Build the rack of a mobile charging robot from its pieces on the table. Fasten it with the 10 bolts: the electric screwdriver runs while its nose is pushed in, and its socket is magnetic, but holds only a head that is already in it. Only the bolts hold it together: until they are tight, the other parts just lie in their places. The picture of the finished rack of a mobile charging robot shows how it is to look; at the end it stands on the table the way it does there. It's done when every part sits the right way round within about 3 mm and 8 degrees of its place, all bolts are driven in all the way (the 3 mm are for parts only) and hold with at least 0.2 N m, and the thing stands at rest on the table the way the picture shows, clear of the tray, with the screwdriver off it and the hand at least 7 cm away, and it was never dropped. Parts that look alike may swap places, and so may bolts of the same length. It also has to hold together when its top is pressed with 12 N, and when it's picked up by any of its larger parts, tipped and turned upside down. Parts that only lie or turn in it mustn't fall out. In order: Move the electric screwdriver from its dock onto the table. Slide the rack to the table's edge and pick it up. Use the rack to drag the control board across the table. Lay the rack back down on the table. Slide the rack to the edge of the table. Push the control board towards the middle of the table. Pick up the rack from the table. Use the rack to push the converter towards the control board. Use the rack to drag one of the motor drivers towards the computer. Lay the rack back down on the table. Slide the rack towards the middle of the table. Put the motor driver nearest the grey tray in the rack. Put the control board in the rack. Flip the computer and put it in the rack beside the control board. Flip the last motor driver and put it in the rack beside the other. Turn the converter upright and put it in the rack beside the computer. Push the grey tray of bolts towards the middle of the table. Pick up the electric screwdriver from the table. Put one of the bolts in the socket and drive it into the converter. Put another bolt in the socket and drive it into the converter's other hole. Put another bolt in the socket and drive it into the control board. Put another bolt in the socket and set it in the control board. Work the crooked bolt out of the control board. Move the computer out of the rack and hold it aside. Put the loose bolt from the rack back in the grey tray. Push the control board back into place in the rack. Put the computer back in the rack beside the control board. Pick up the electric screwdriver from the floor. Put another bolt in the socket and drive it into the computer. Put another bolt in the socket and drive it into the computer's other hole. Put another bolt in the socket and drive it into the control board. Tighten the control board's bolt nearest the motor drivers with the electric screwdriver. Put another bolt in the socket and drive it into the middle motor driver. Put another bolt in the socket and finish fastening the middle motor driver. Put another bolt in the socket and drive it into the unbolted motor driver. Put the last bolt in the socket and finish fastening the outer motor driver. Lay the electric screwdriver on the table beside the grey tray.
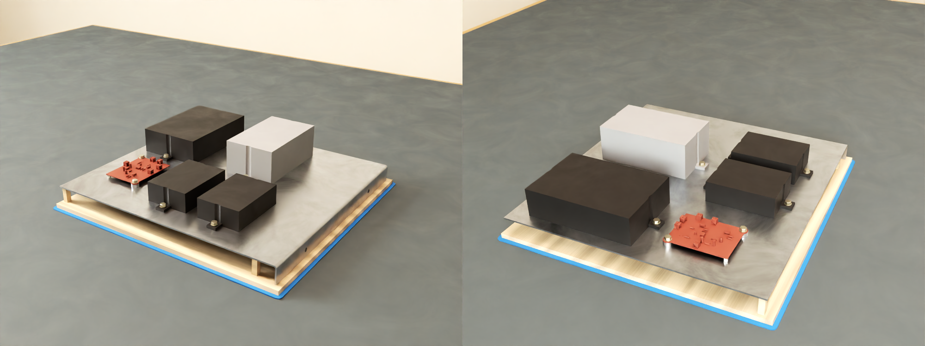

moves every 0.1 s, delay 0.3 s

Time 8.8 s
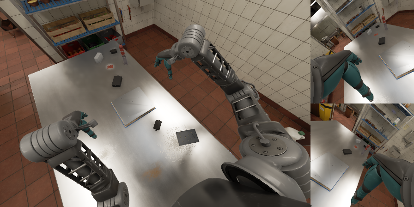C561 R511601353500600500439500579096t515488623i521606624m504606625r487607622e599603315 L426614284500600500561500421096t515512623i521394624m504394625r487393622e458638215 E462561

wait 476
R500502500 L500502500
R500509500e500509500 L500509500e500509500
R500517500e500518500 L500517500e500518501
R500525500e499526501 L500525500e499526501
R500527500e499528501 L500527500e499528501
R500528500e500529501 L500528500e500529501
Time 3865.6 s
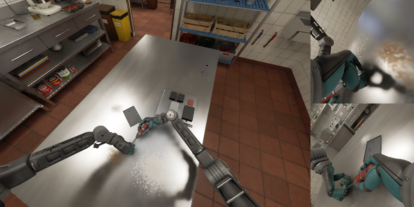C558 R478666302439530427436537568027t515524624i524565625m507566625r490543555e571639244 L460678280524594525425502566004t517467606i518439608m506457574r490460566e369598234 E500558

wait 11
Rm499486495
hold
Rt504531489
Rm500485494
hold
hold
hold
hold
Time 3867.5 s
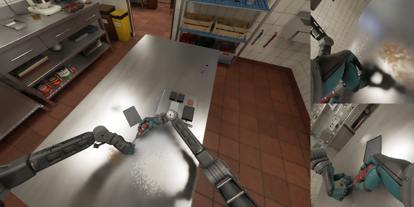C558 R478666302439530427436537568027t515524624i523565625m506567625r490543555e571639244 L460678280524594525425502566004t517467606i518439608m506457574r490460566e369598234 E500558

hold
hold
hold
hold
hold
Rt505531489
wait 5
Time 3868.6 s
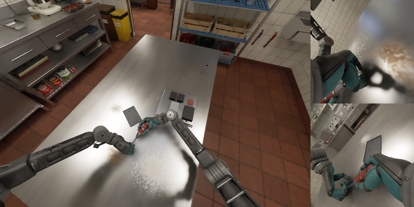C558 R478666302439530427436537568027t515524624i523565625m506566625r490543555e571639244 L460678280524594525425502566004t517467606i518439608m506457574r490460566e369598234 E500558

hold
hold
hold
Rt504531489
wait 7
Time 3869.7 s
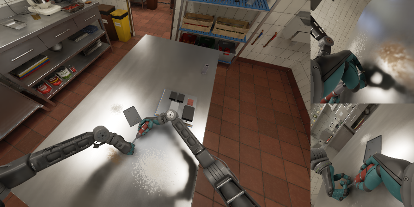C558 R478666302439530427436537568027t515524624i523565625m506566625r490543555e571639244 L460678280524594525425502566004t517467606i518439608m506457574r490460566e369598234 E500558

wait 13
Rt503531489
hold
hold
hold
hold
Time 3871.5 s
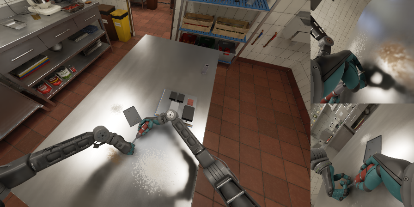C558 R478666302439530427436537568027t515524624i523565625m506566625r490543555e571639244 L460678280524594525425502566004t517467606i518439608m506457574r490460566e369598234 E500558

Rt504531489
hold
R502496503 Li500501499
R508490509e506495507 Lt500497498i500504498m500500498r500500499
R513482514501500499500e514491512 Lt501495497i501506497m500500497r500500497
R517474514503501497500 Lt501495498m500500497
